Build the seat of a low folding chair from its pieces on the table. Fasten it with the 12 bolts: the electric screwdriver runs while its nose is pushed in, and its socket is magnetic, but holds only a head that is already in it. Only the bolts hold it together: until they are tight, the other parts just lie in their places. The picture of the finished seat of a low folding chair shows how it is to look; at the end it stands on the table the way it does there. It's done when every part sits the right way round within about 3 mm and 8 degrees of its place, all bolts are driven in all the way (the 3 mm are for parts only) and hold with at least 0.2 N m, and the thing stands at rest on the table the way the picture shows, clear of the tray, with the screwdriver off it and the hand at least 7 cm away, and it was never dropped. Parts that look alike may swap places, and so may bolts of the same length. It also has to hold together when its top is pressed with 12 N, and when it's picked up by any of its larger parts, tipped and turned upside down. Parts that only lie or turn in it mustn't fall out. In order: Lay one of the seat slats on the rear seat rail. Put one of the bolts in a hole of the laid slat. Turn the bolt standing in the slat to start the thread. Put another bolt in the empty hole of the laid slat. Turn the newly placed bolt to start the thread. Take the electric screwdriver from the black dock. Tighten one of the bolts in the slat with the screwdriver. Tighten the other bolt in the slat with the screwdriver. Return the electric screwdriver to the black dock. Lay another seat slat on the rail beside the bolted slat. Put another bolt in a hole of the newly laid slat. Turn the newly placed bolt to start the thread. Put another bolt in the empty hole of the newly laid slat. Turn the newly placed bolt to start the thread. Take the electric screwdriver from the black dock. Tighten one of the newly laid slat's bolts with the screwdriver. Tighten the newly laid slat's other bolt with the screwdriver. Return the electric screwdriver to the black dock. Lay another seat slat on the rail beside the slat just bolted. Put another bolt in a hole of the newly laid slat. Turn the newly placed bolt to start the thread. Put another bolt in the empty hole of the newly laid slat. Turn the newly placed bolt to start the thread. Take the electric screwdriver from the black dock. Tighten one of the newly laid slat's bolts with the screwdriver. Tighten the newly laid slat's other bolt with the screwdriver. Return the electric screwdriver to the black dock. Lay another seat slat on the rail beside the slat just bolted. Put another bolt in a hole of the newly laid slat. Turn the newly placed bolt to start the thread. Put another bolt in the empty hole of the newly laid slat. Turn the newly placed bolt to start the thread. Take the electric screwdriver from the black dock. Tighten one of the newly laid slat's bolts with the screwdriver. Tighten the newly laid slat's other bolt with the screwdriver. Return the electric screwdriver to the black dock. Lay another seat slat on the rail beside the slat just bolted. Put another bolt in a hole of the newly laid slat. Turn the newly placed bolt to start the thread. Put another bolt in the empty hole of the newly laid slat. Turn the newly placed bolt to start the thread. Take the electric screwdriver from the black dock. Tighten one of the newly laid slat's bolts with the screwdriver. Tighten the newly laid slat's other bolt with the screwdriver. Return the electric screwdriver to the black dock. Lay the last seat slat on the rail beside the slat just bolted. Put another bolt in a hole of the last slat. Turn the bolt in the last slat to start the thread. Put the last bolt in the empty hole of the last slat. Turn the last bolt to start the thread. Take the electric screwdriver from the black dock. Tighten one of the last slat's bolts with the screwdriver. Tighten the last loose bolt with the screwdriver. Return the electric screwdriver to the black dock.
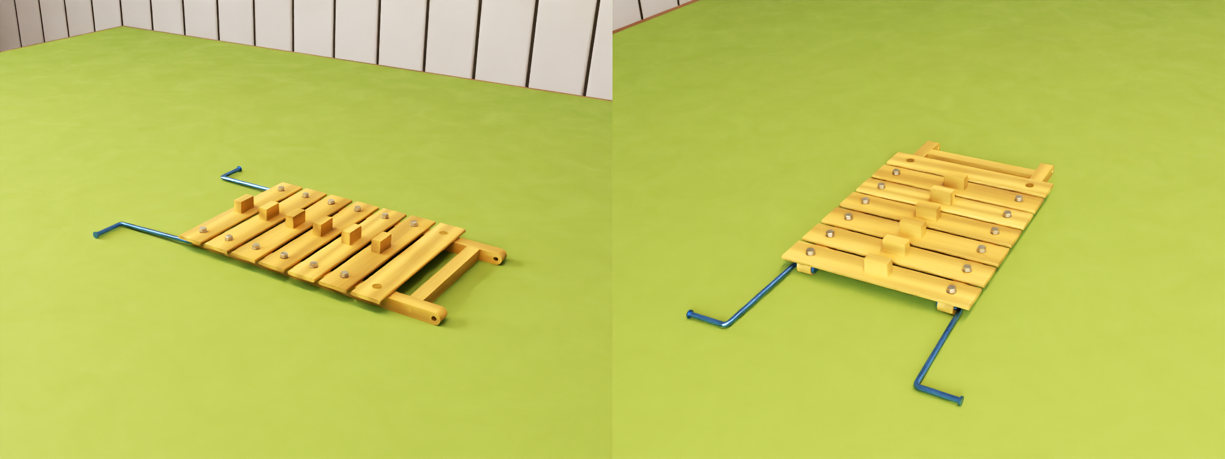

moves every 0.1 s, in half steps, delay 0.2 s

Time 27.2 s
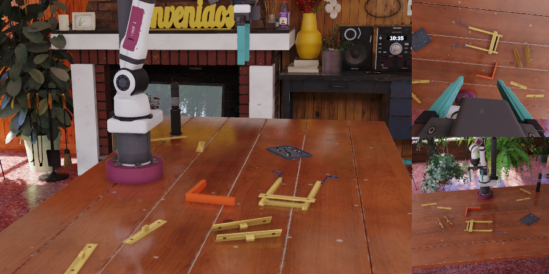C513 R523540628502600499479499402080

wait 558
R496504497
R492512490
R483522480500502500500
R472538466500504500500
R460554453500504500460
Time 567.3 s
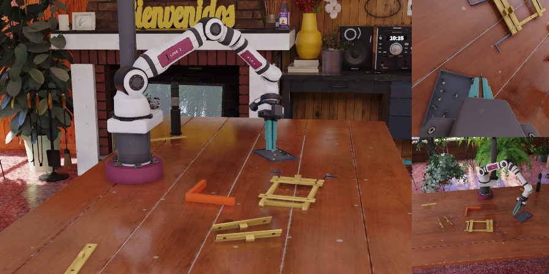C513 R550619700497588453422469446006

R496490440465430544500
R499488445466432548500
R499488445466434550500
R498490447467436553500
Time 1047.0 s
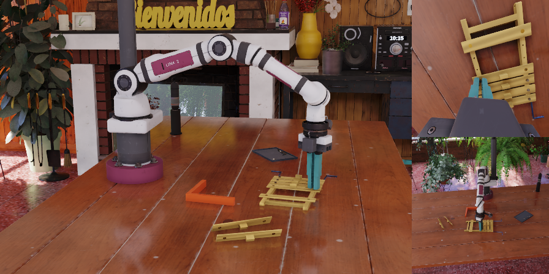C513 R572625622498600499437500578006

R500502500500612498500
R500502500500614498500
R500502500502608500508
R500502500502570500500
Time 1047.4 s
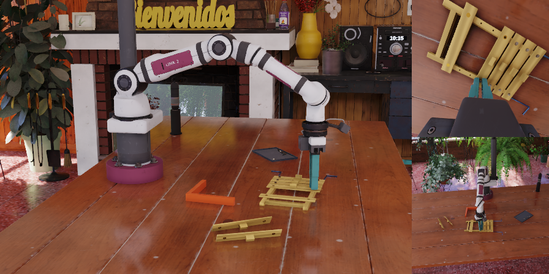C513 R573625621499600501516500599006

R500502500500528500500
hold
R502500500498494500500
R502498500500456500500
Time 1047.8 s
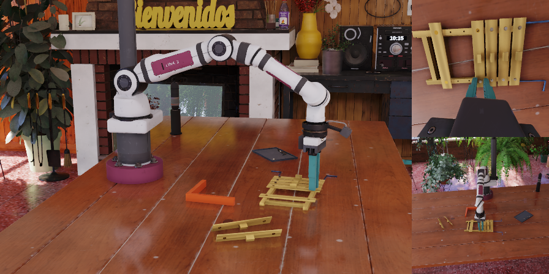C513 R573625621499600502546499589014

R500496500500414500500
R498498500500394500500
R500500500500390502500
R500500500500388502500
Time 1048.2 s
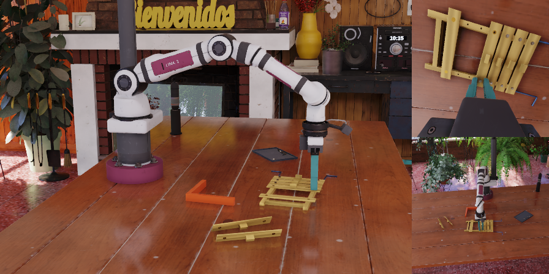C513 R573625621499600501506499600014

R500500500500388500500
R500500500500388500500
R500500500500390500500
R500500500500390500500
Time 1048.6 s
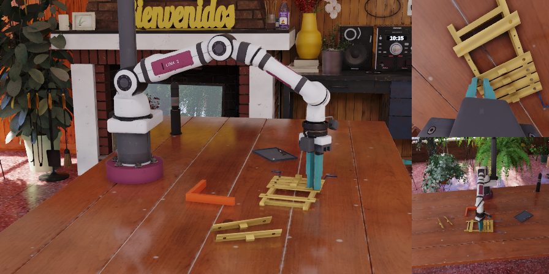C513 R572625622498600498424500565014

R500500500500390502500
R500500500498388502500
R500500500498388500500
R500500500500390500500
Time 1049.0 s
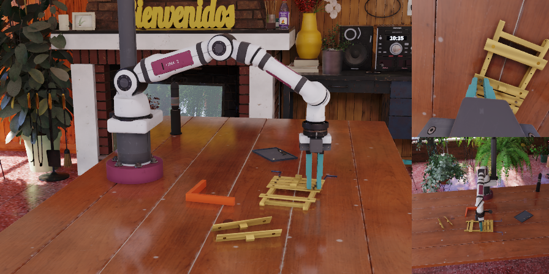C513 R571625622500600497401500488014

R500500500500388502500
R500500500500388502500
R500500500500388502500
R500500500498388502500
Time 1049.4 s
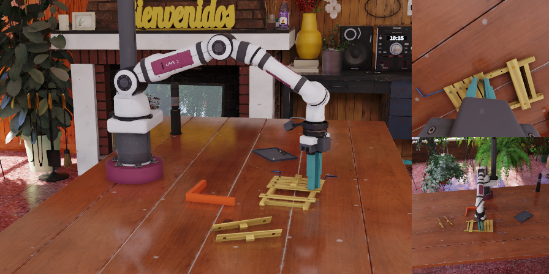C513 R570625621502600498441499419014

R500500500498388500500
R500498500500388500500
R500500500500394502494
R500500500500430502500
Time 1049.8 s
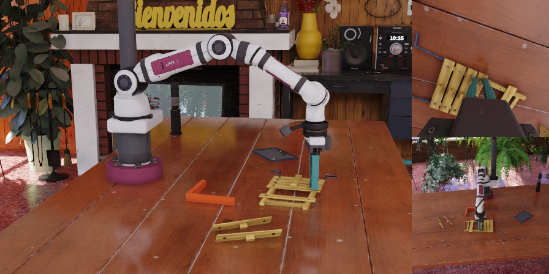C513 R571625620503600499520499402014

R500500500500474500500
R500500500500496500497
hold
hold
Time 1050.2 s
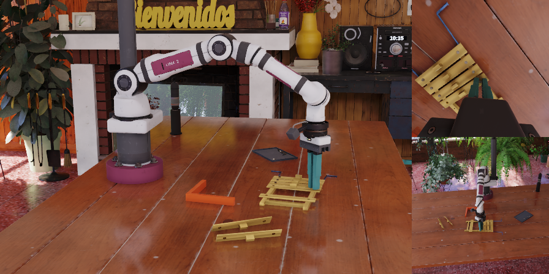C513 R571625620503600500550499413006

R500500500500506500500
R500500500500542498500
R500502500500584498500
R500502500500606500500
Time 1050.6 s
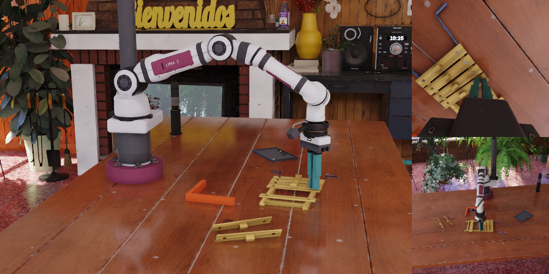C513 R571625620503600500538499408006

R500502500500610500500
R500502500500612500500
R500502500502612498500
R500502500502610498500
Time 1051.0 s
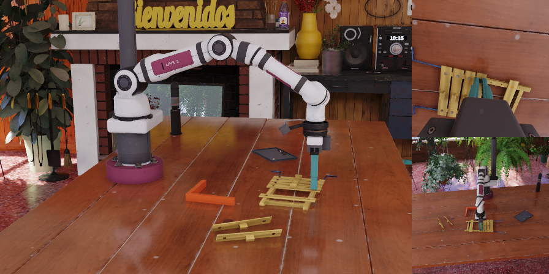C513 R570625620502600497460498408006

R500502500500612498500
R500502502500612498500
R500500502500612498500
R500500500502612498500
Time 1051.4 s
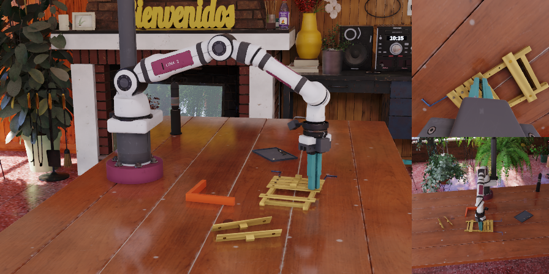C513 R571625621500600497406499467006

R502500500502610498500
R502500500500612500500
R500500500500612500500
R500500500500612498500
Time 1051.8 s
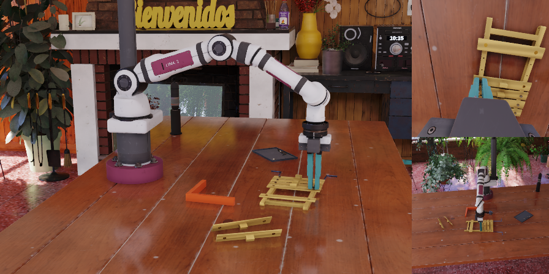C513 R572625622498600498412499547006

R500500500500610498500
R500500500500610498500
R500500500500610500500
R500500498500612500500
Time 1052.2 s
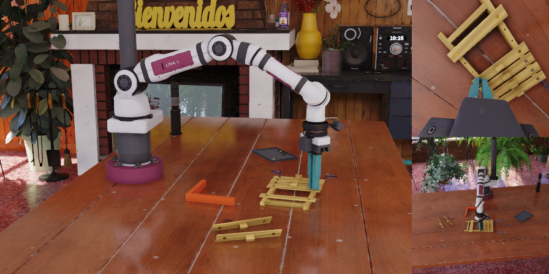C513 R573625622498600500475499597006

R500500500500608500510
R500500500500570498500
R500500500500528500500
hold
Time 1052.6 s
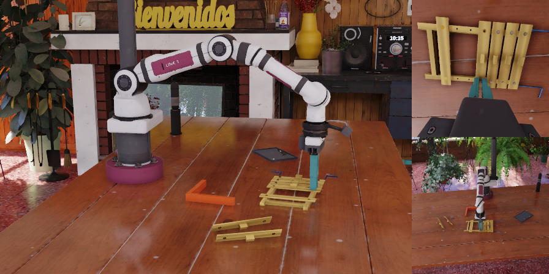C513 R573625621499600502544499590016

hold
hold
hold
hold
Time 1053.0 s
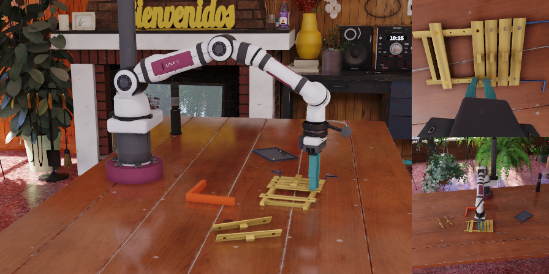C513 R573625621499600502546499589016

hold
hold
hold
hold
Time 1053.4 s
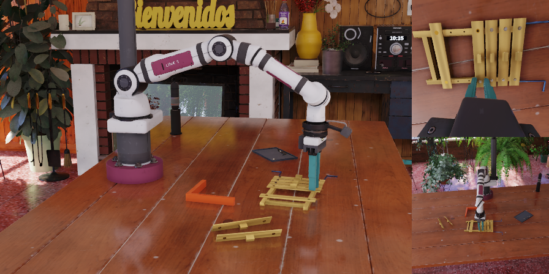C513 R573625621499600502546499589016

hold
hold
hold
hold
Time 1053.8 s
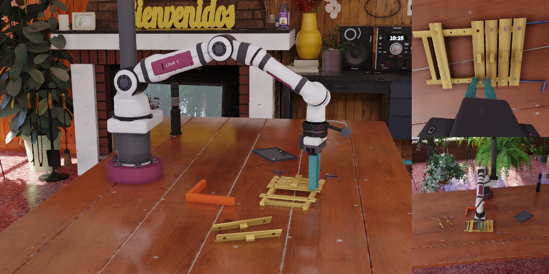C513 R573625621499600502546499589016

hold
hold
hold
hold
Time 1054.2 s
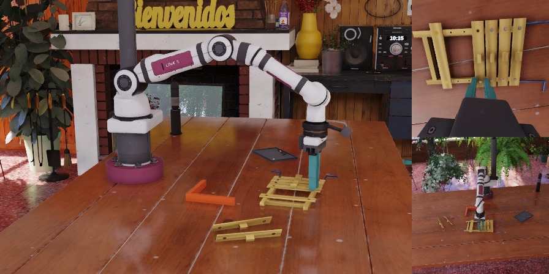C513 R573625621499600502546499589016

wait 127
R500498500
R500496500
R500492500
R502488500
R501484506500498500500
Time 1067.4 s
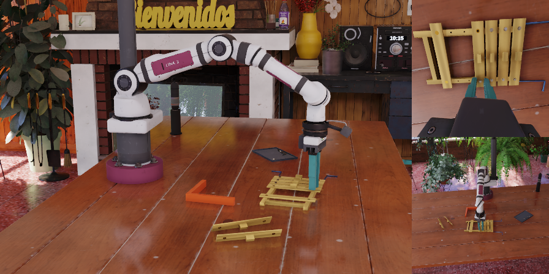C513 R573625621499600502546499589016

R498482518500496500500
R497482536500492500500
R497484556500486500494
R495488578500478500500
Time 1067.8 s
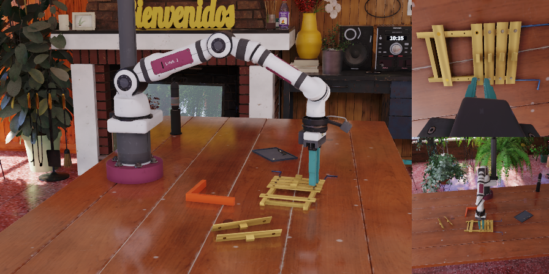C513 R573621623499600501544499590016

R492490592500470500500
R492492600500466500500
R492494604502462502500
R492496604502458502500
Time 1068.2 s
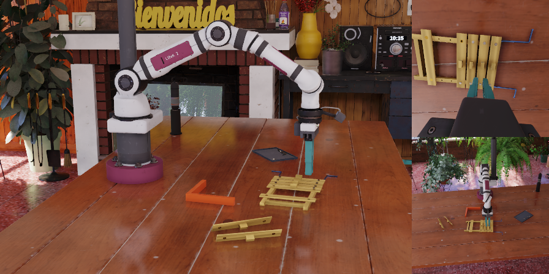C513 R572619641499600500527500596010

R494498605502456500500
R493502607502454500500
R495504607502454502500
R495504607502454502500
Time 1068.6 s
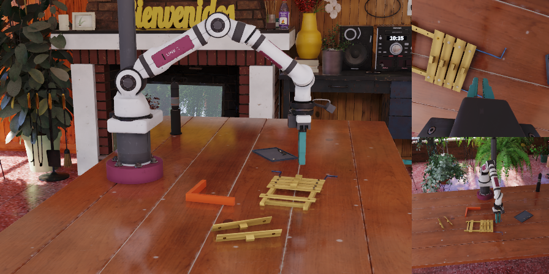C513 R570618661499600500500500600010

R494506605502454500500
R493508607502454500500
R493508607502458500500
R492508604502462500500
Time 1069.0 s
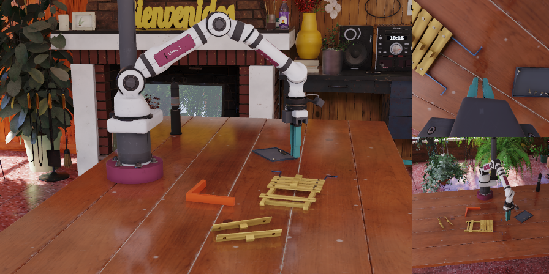C513 R569619684498600499467500594010

R494510603502464500500
R494512593502470500500
R496512581502478500500
R496514560504486501500
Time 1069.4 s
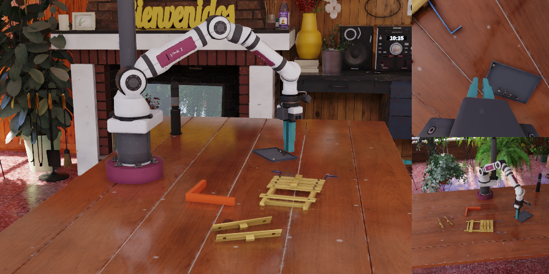C513 R567621709498600498439500579010

R498514540502492498500
R498512522502496498500
R498510510
R500510502
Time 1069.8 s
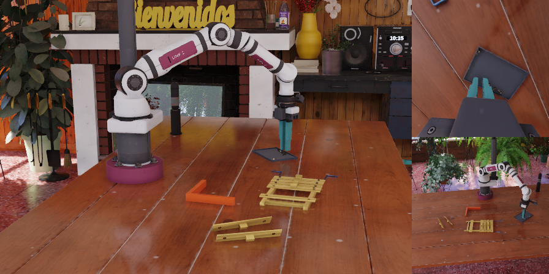C513 R566624720498600498431500573010

R500508500
hold
hold
hold
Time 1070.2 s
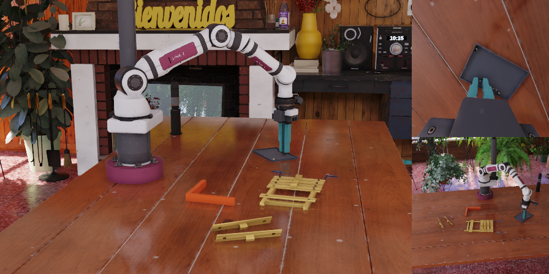C513 R565625721498600499431499573010

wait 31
R498500498
R498502498500504500500
R500506500500506500500
R500508500500506500500
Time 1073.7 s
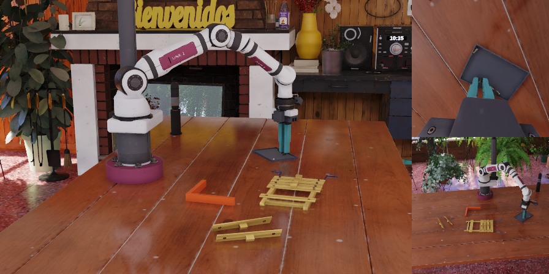C513 R565625720498600499432499573010

R500508500500504500500
R500508500
R500508500
R500506500
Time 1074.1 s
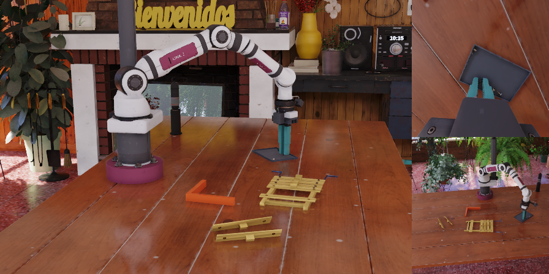C513 R565627720498600499434499575010

hold
hold
R500500500500500500497
hold
hold
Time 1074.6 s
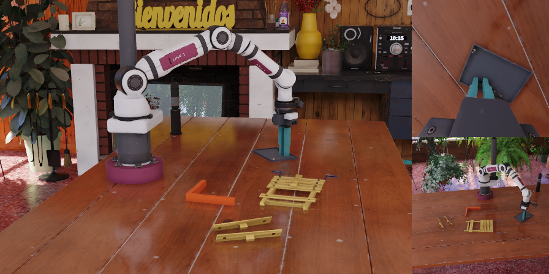C513 R565628720498600499434499575010

R500500500500500500497
hold
hold
R500500500500500500504
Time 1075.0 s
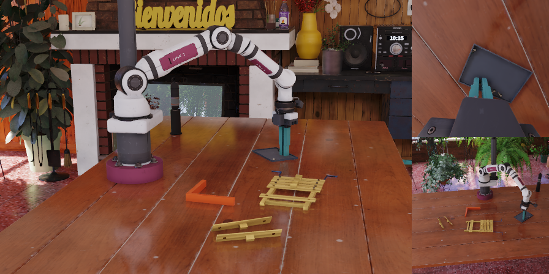C513 R565628720498600499434499575006

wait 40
R500498500
R500494500
R500492500
R499492496
R496492489
R495496485
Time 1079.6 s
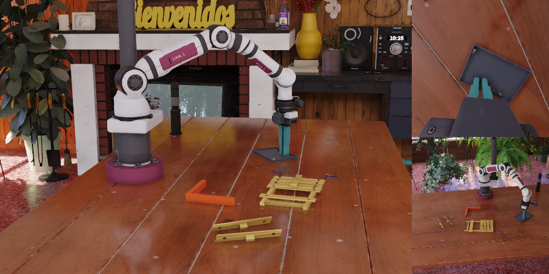C513 R565627720498600499434499575006

R495502485
R498506489
R499506494
R500506498
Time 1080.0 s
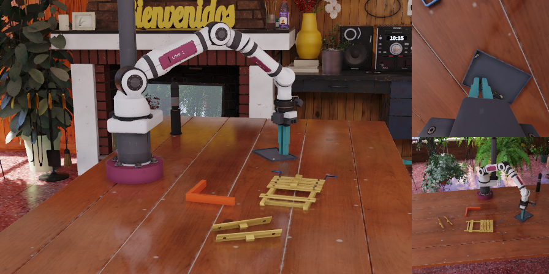C513 R564626717498600500434499575006

R500504500
R500502500500500500515
R500502500500500500506
hold
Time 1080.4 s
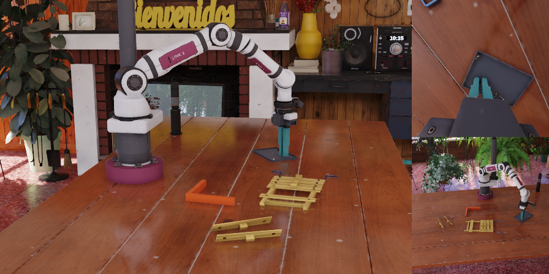C513 R564628717498600499434499575010

R500500500500500500494
hold
hold
hold
hold
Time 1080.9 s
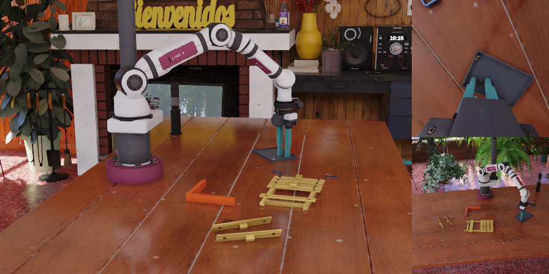C513 R564628717498600499434499575021

R500500500500500500497
hold
hold
hold
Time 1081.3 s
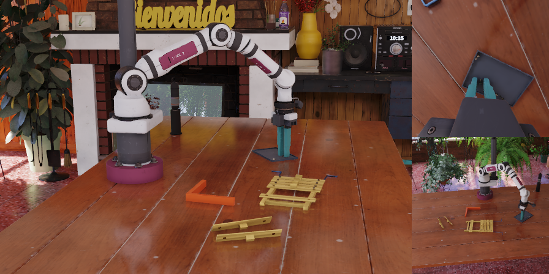C513 R564628717498600499434499575012

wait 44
R500498500
R500496500
R500492500
R500488502
R501482504497502504500
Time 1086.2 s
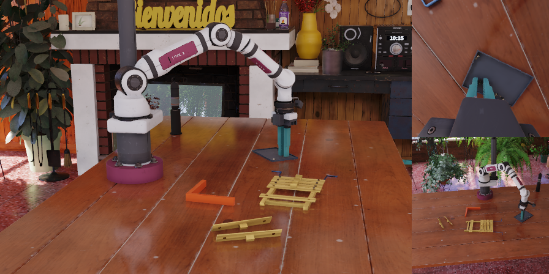C513 R564627717498600499434499575012

R503478505495504507503
R505480505492506511500
R509488506489506512500
R509500506490506510496
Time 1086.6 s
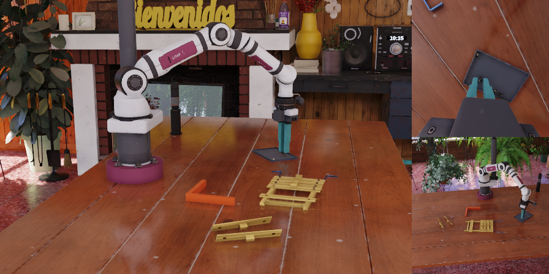C513 R565624717496600498435499576012

R507510505492506509500
R505512503
R502512500
R500510498
